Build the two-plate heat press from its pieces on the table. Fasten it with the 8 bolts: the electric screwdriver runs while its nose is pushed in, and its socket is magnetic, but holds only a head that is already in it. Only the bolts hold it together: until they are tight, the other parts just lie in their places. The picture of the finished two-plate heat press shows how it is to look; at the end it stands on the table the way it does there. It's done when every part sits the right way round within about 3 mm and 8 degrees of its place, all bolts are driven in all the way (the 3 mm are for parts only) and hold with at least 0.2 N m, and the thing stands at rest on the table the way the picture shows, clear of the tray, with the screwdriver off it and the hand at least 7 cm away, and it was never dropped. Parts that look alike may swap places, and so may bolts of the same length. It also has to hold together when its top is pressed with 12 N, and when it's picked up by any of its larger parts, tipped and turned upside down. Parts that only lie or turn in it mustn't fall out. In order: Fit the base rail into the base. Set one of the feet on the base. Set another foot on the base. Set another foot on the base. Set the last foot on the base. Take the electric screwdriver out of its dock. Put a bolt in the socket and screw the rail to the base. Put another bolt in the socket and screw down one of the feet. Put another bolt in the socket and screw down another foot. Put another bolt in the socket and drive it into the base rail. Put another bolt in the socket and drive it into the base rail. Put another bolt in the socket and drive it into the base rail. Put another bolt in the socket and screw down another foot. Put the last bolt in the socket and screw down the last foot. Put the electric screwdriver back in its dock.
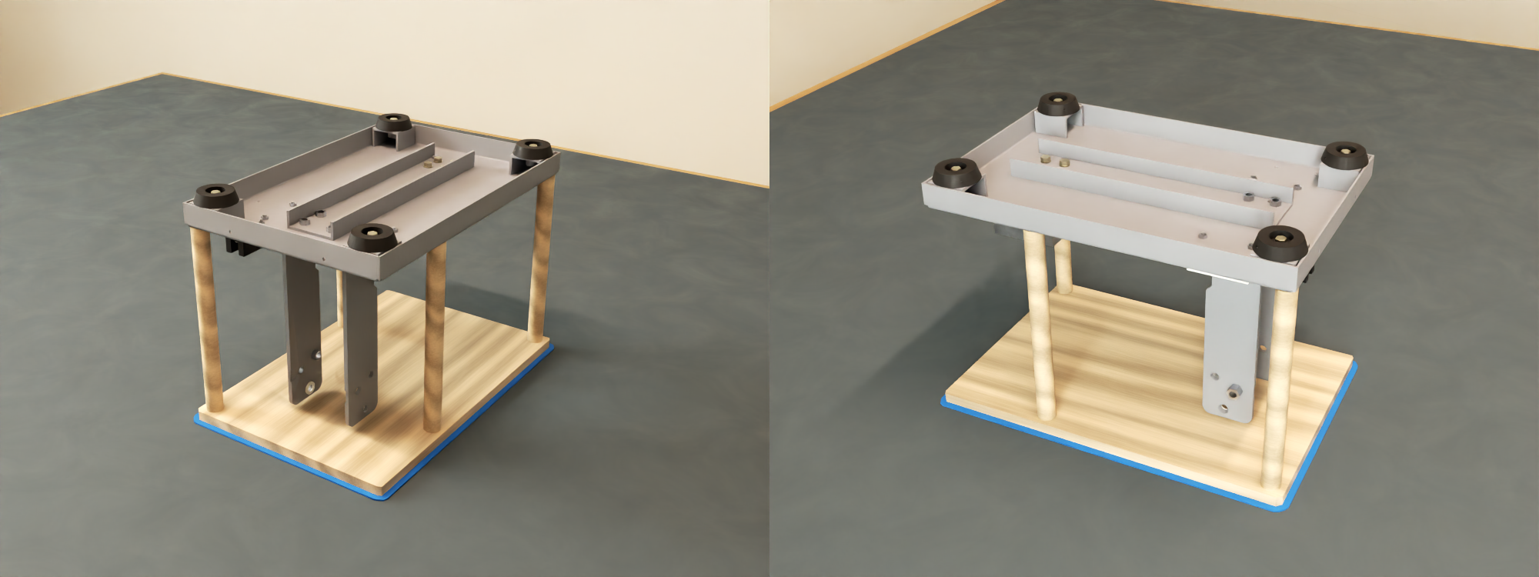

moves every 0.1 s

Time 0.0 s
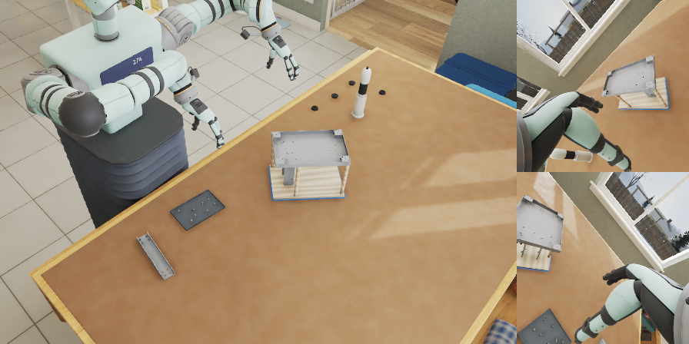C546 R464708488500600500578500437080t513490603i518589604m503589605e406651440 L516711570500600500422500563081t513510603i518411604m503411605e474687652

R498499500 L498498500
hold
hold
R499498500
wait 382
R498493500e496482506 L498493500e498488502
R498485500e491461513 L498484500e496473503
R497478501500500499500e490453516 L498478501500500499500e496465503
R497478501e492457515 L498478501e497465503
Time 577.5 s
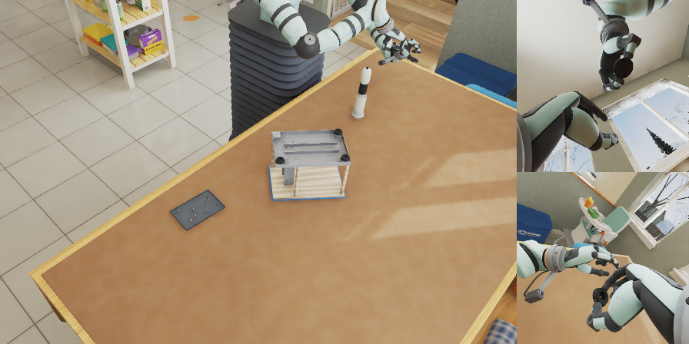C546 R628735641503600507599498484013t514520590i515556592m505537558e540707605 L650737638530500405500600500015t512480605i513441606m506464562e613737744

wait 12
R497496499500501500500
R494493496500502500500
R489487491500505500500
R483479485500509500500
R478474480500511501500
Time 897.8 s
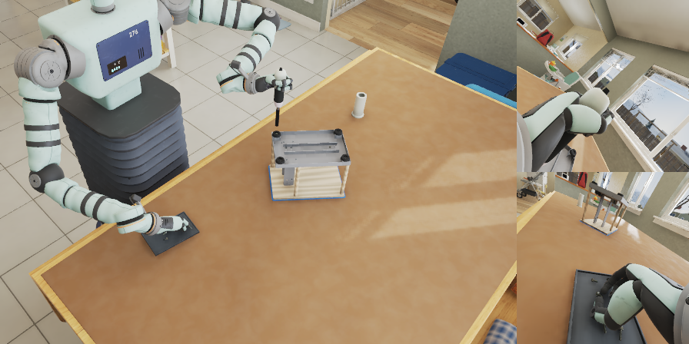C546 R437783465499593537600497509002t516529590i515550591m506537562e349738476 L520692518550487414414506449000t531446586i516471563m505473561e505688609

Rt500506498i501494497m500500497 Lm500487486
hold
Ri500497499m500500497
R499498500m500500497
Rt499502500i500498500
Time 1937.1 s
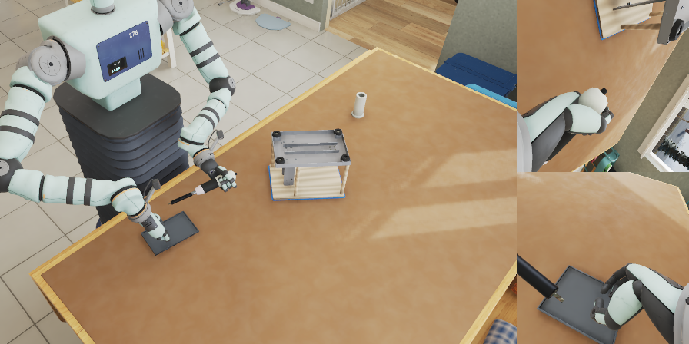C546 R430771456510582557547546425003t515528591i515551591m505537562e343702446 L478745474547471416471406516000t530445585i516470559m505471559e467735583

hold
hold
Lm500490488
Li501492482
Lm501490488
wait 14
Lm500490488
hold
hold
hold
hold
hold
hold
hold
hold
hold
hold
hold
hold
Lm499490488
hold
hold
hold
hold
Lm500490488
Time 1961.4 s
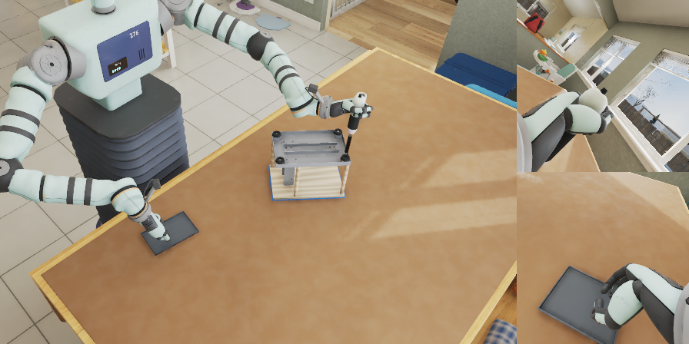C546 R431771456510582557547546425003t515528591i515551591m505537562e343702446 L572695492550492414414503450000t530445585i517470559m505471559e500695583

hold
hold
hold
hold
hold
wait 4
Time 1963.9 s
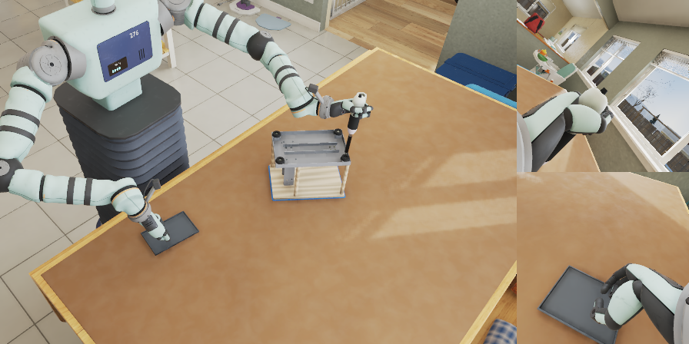C546 R431771456510582557547546425003t515528591i515551591m505537562e343702446 L572695492550492414414503450000t530445585i517470559m504471559e500695583

hold
hold
hold
hold
hold
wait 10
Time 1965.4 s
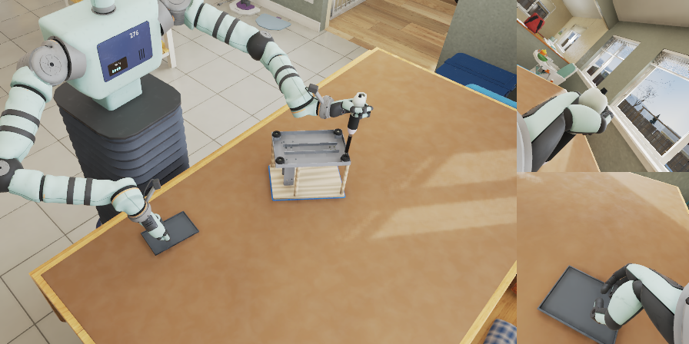C546 R431771456510582557547546425003t515528591i515551591m505537562e343702446 L572695492550492414414503450000t530445585i517470559m504471559e500695583

hold
hold
hold
hold
hold
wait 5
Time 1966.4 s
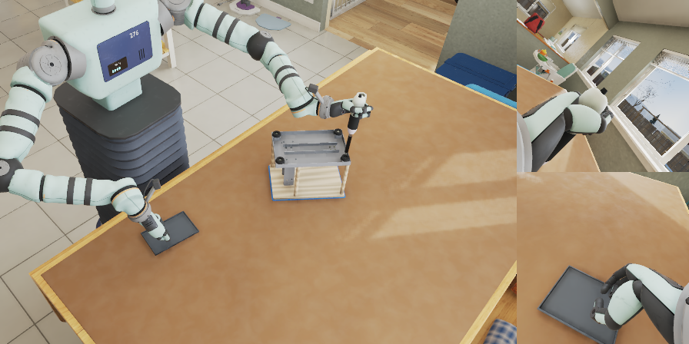C546 R431771456510582557547546425003t515528591i515551591m505537562e343702446 L572695492550492414414503450000t530445585i517470559m504471559e500695583

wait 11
Lm501489488
hold
hold
hold
hold
hold
hold
Lm500489488
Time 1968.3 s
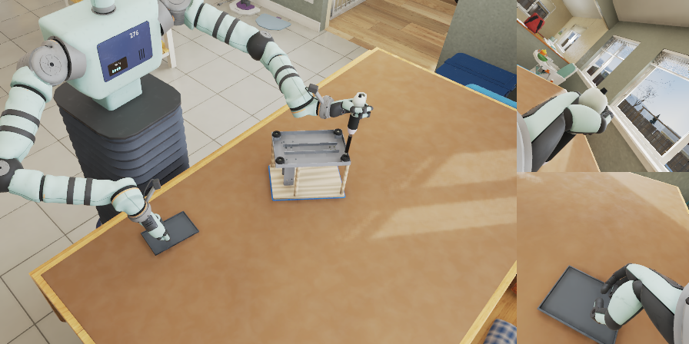C546 R431771456510582557547546425003t515528591i515551591m505537562e343702446 L572695492550492414414503450000t530445585i517470559m505471559e500695583

hold
hold
hold
hold
hold
Lt498492495
hold
hold
Lm500490488
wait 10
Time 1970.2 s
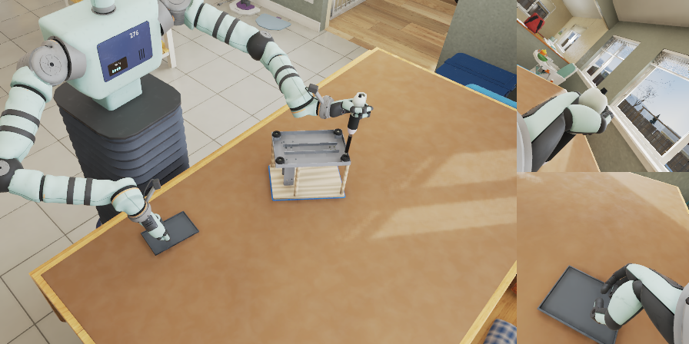C546 R431771456510582557547546425003t515528591i515551591m505537562e343702446 L572695492550492414414503450000t530445586i517470559m505471559e500695583

hold
hold
hold
hold
hold
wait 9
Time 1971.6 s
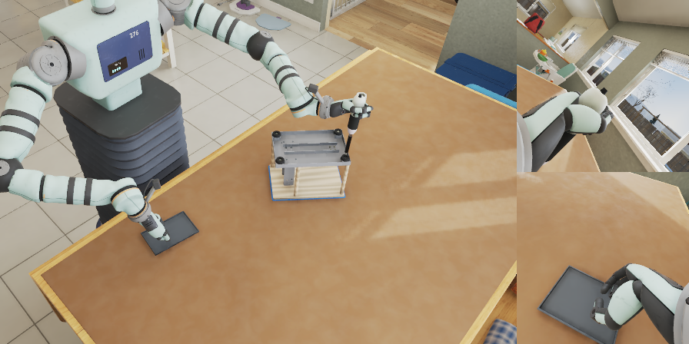C546 R431771456510582557547546425003t515528591i515551591m505537562e343702446 L572695492550492414414503450000t530445586i517470559m505471559e500695583

hold
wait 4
Lm499490488
hold
hold
hold
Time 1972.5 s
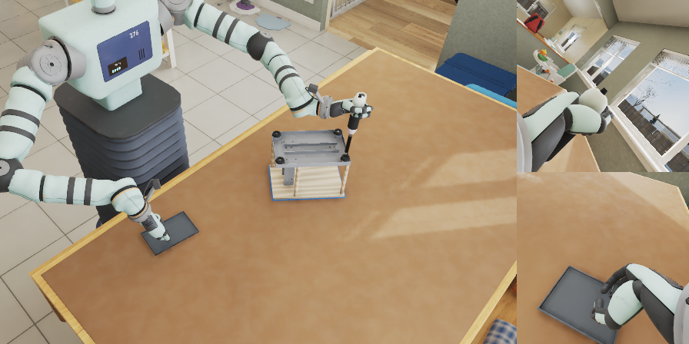C546 R431771456510582557547546425003t515528591i515551591m505537562e343702446 L572695492550492414414503450000t530445586i517470559m504471559e500695583

L498500501
L498502500500499499500t498491494m501490488
L499503500
L499502501
L499501501
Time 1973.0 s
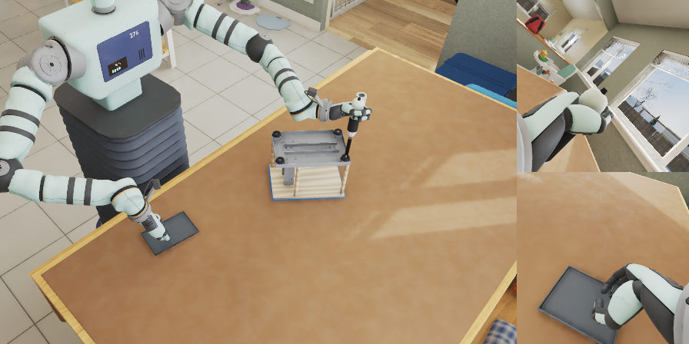C546 R431771456510582557547546425003t515528591i515551591m505537562e343702446 L572697491551491414414504449000t530445586i517470559m505471559e499696582

L499500502
L498499502
L498499501
L499500501e500497496
hold
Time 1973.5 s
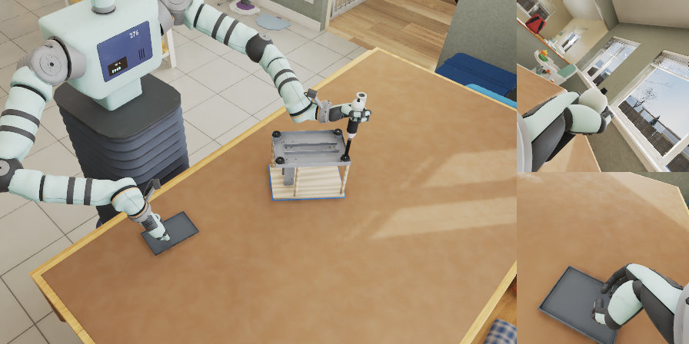C546 R431771456510582557547546425003t515528591i515551591m505537562e343702446 L572698491551491414414504449000t530445586i517470559m505471559e499696582

L499499501
hold
hold
L499498502
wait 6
L499499501
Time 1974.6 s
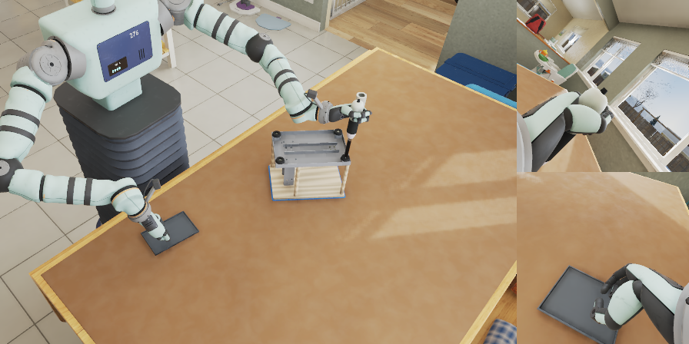C546 R431771456510582557547546425003t515528591i515551591m505537562e343702446 L572698491551491414414504449000t530445586i517470559m505471559e499696582

L499502501
L498503501
L498503502
L499503502
hold
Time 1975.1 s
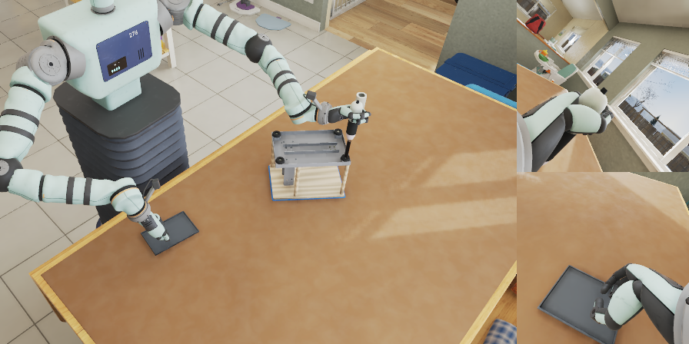C546 R430771456510582557547546425003t515528591i515551591m505537562e343702446 L572700491551492414414504449000t530445586i517470559m505471559e498696582

L500502501
hold
Le494512497
L499502502
L500503502
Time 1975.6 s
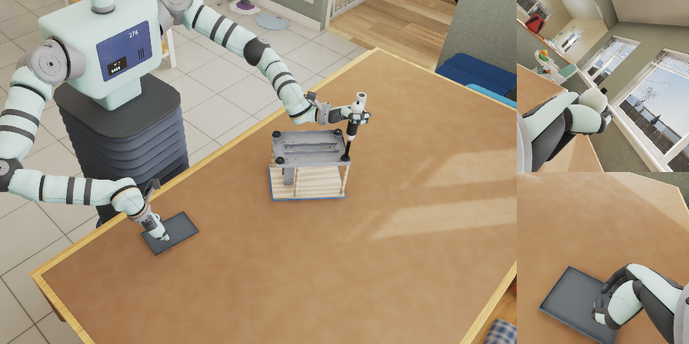C546 R430771456510582557547546425003t515528591i515551591m505537562e343702446 L572700491551493414414504449000t530445586i517470559m505471559e497699581

L500503502
L499503502
hold
L500503502
L500503502
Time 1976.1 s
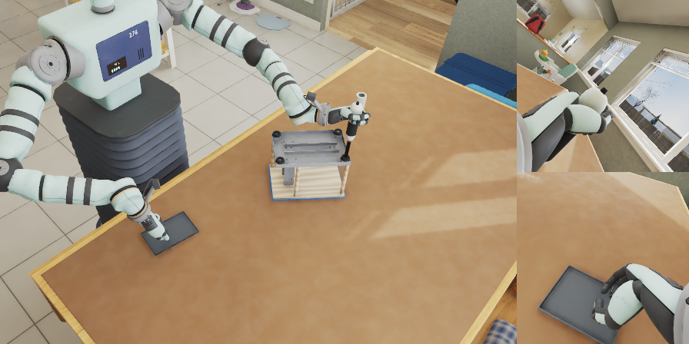C546 R430771456510582557547546425003t515528591i515551591m505537562e343702446 L572701491551493414414504449000t530445586i517470559m505471559e497699581

hold
hold
hold
hold
hold
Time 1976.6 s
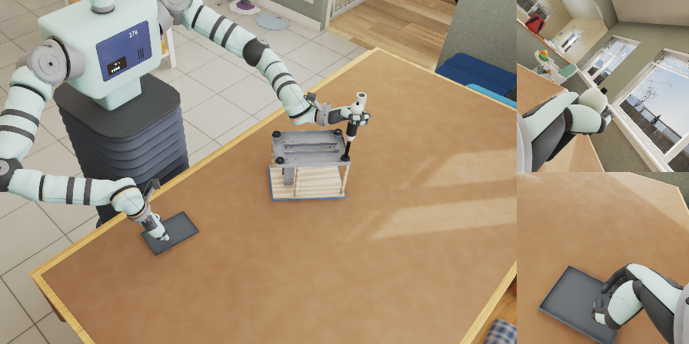C546 R430771456510582557547546425003t515528591i515551591m505537562e344702446 L572701491551493414414504449000t530445586i517470559m505471559e497699581

hold
hold
hold
L500503502
hold
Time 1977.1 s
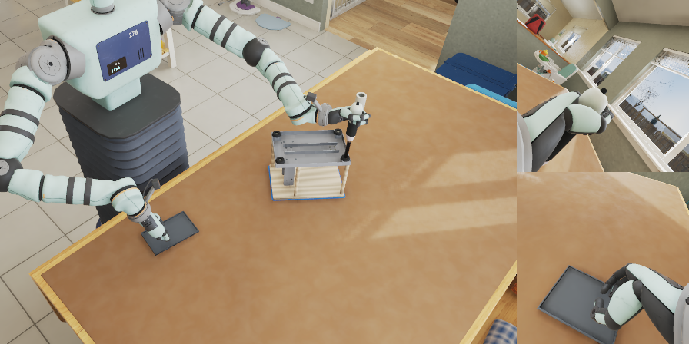C546 R430771456510582557547546425003t515528591i515551591m505537562e344702446 L572701491551493414414504449000t530445586i517470559m505471559e497699581

hold
hold
hold
hold
Li500492482
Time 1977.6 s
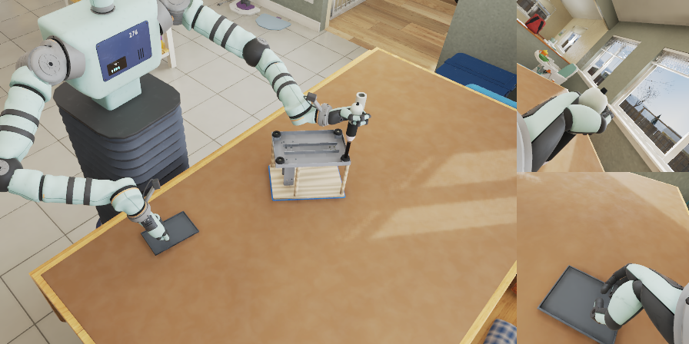C546 R430771456510582557547546425003t515528591i515551591m505537562e344702446 L572701491551493414414504449000t530445586i517470559m505471559e497700581

hold
hold
Li501492482
L499503502
Lm500490487
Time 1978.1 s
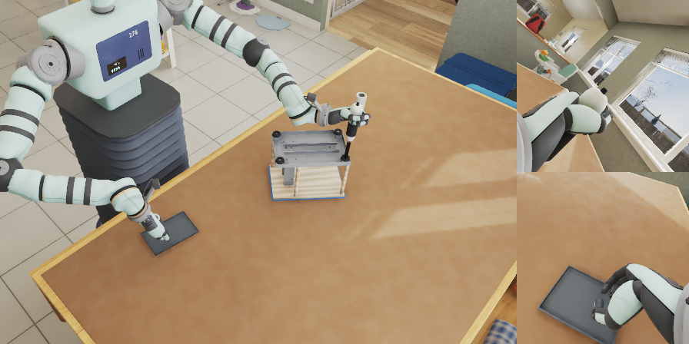C546 R430771456510582557547546425003t515528591i515551591m505537562e343702446 L572701491551493414414504449000t530445586i516470559m505471559e497700581

hold
hold
hold
L500503502
hold
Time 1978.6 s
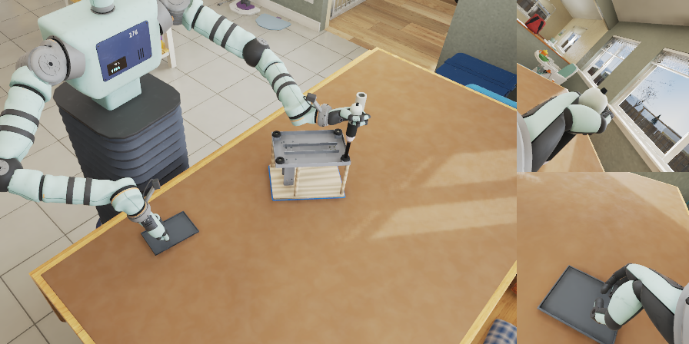C546 R430771456510582557547546425003t515528591i515551591m505537562e344702446 L572701491551493414414504449000t530445586i516470559m505471559e497700581

Lt498492495
hold
hold
hold
hold
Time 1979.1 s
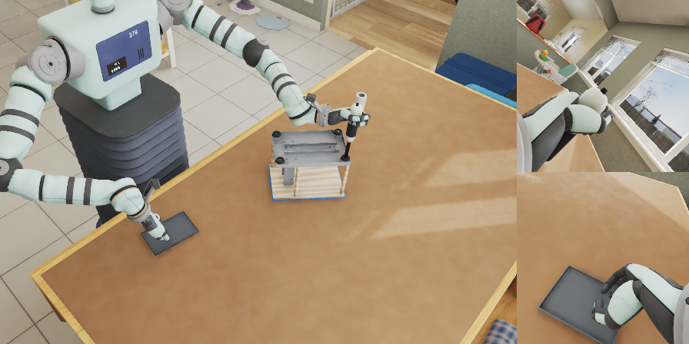C546 R430771456510582557547546425003t515528591i515551591m505537562e344702446 L572702491551493414414504449000t530445586i516470559m505471559e497700581

hold
L500503502
hold
L500503502
hold
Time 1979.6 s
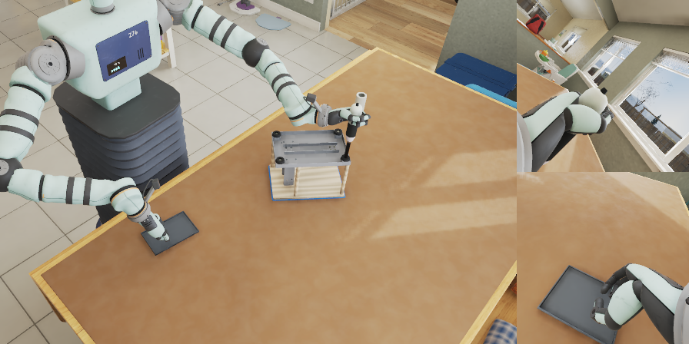C546 R430771456510582557547546425003t515528591i515551591m505537562e344702446 L572702491551493414414504449000t530445586i516470559m505471559e497700580

hold
hold
Li502492482
hold
hold
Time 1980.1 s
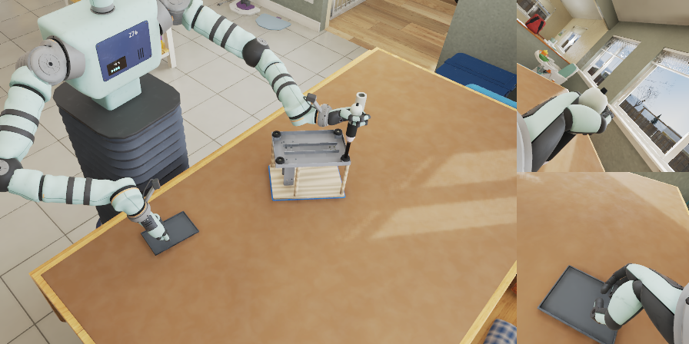C546 R430771456510582557547546425003t515528591i515551591m505537562e344702446 L572702491551493414414504449000t531445586i517470559m505471559e497700580

hold
Li501492482
hold
hold
hold
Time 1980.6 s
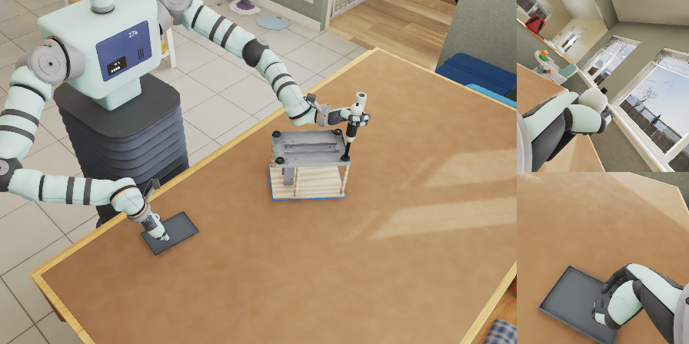C546 R430771456510582557547546425003t515528591i515551591m505537562e344702446 L572702491551493414414504449000t531445586i517470559m505471559e497700581

hold
hold
hold
hold
hold
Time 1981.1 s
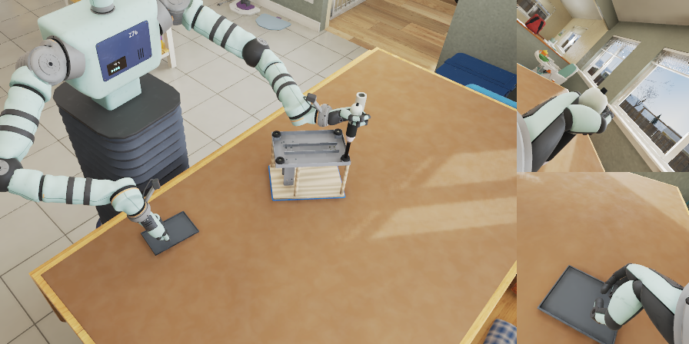C546 R430771456510582557547546425003t515528591i515551591m505537562e344702446 L572702491551493414414504449000t531445586i517470559m505471559e497700581

hold
hold
hold
hold
hold
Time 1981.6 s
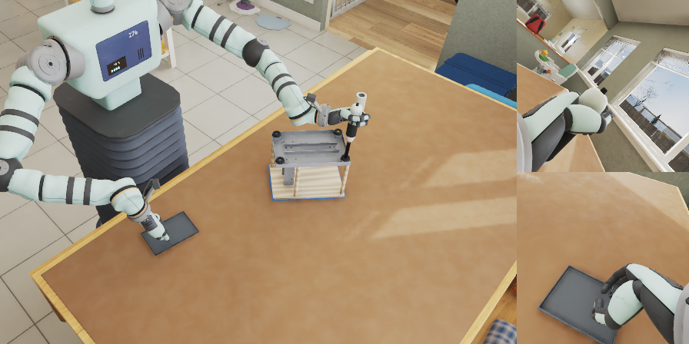C546 R430771456510582557547546425003t515528591i515551591m505537562e344702446 L572702491551493414414504449000t530445586i516470559m505471559e497700581

hold
hold
hold
hold
hold
Li500492482
hold
hold
Li501492482
hold
hold
hold
hold
hold
Lm500490488
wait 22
Li502492482
hold
hold
Li501492482
hold
hold
hold
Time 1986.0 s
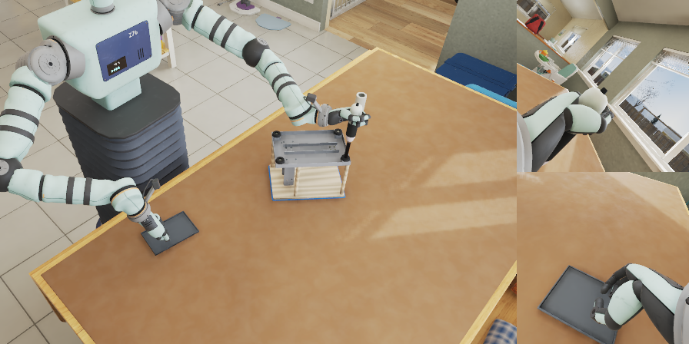C546 R430771456510582557547546425003t515528591i515551591m505537562e344702446 L572702491551493414414504449000t531445586i517470559m505471559e497700581

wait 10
Lm499490487
hold
hold
hold
hold
Lm500490487
hold
hold
hold
hold
Lm501490487
hold
hold
Li500492482
hold
hold
Li501492482
hold
hold
hold
Lm500490488
hold
hold
hold
hold
Lm499490487
hold
L500504502
hold
hold
hold
hold
Lm500490488
hold
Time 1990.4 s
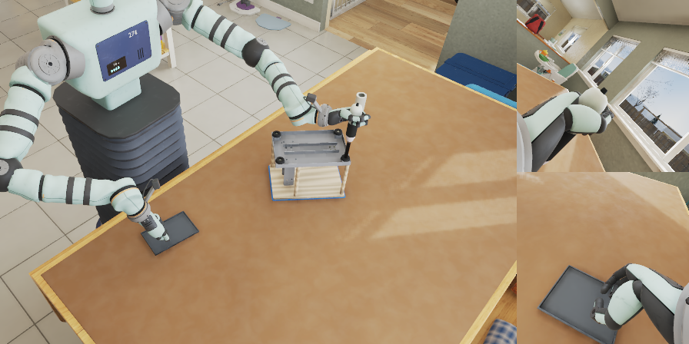C546 R430771456510582557547546425003t515528591i515551591m505537562e344702446 L572702491551493414414504449000t530445586i516470559m505471559e497700580

hold
hold
Lm501490488
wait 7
Lm500490487
hold
hold
hold
Lm499490487
hold
hold
hold
Li502492482
hold
hold
Li501492482m500490487
hold
hold
hold
hold
Lm501490487
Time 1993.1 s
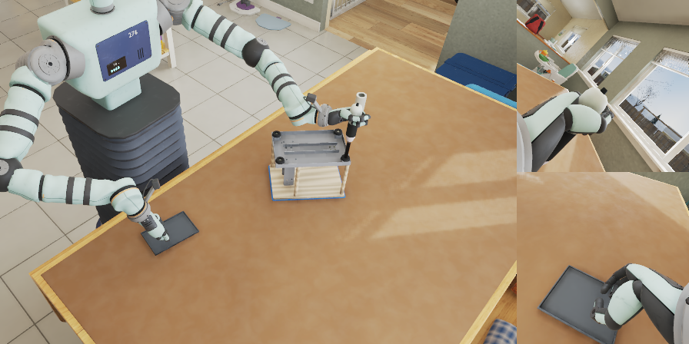C546 R430771456510582557547546425003t515528591i515551591m505537562e344702446 L572702491551493414414504449000t531445586i517470559m504471559e497700580

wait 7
Lm500490488
hold
hold
Lm499490487
L500503503
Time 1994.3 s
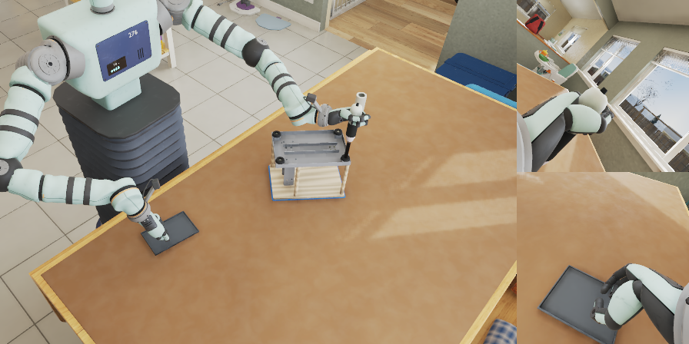C546 R430771456510582557547546425003t515528591i515551591m505537562e344702446 L572702491551493414414504449000t531445586i517470559m505471559e497700580

Lt498491494
hold
hold
hold
hold
L500504502
hold
hold
Lm500490488
Li500492482
hold
hold
Li501492482
Lm501490487
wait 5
Lt497491495
hold
Lm500490487
hold
hold
Lm499490487
hold
hold
hold
Lt498491493
hold
hold
hold
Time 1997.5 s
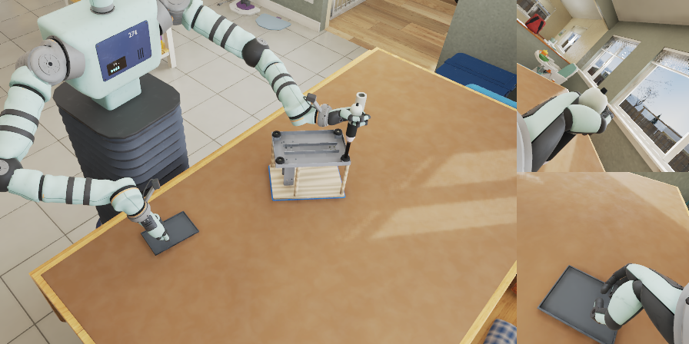C546 R430771456510582557547546425003t515528591i515551591m505537562e344702446 L572702491551493414414504449000t530445585i517470559m505471559e497700580

hold
Lm501490488
hold
hold
hold
hold
hold
Lt498492495
Lm500490487
Li502492482
hold
hold
Lt498492495i501492482
hold
Lm499490487
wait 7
Lm500490487
hold
hold
L500502503
L500499502
L500496502
L500492503m501490488
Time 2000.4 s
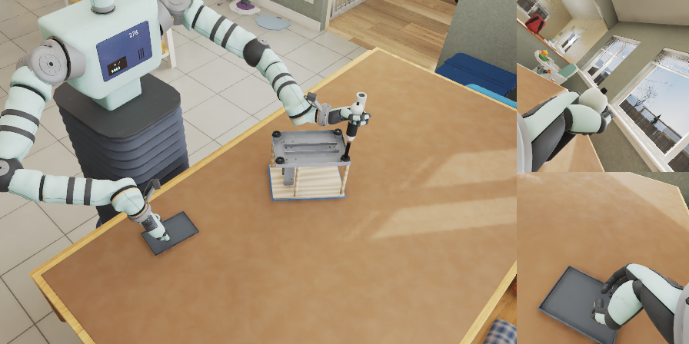C546 R431771456510582557547546425003t515528591i515551591m505537562e344702446 L572701491551493414414504449000t530445586i517470559m504471559e497699581

L499485503
L498476502i501492482
L498477502
L498483502
L498490501
